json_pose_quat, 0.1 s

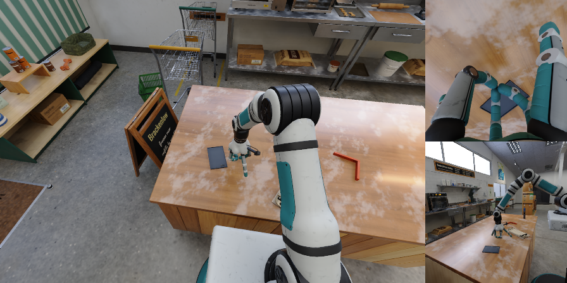R 573 144 71, -7 -5 -100, -9 100 -4, 5, tips 0 -9 132, 103 -33 137, 7 8 132, -7 8 132, -103 -34 137. Base. Camera 18 199 900, 61 9 -78, 15 -99 0
{"arm": {"position": [0.573, 0.144, 0.071], "rotation": [0.036, 0.043, -0.998, 0.024], "gripper": 0.005, "thumb": [0.000, -0.009, 0.132], "index": [0.103, -0.033, 0.137], "middle": [0.007, 0.008, 0.132], "ring": [-0.007, 0.008, 0.132], "little": [-0.103, -0.034, 0.137]}, "base": [0.000, 0.000, 0.000]}

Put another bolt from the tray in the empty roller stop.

{"arm": {"position": [0.582, 0.092, 0.070], "rotation": [0.047, -0.033, -0.997, 0.059], "gripper": 0.002, "thumb": [0.000, -0.009, 0.131], "index": [0.104, -0.034, 0.136], "middle": [0.005, 0.008, 0.131], "ring": [-0.006, 0.008, 0.131], "little": [-0.104, -0.034, 0.136]}}
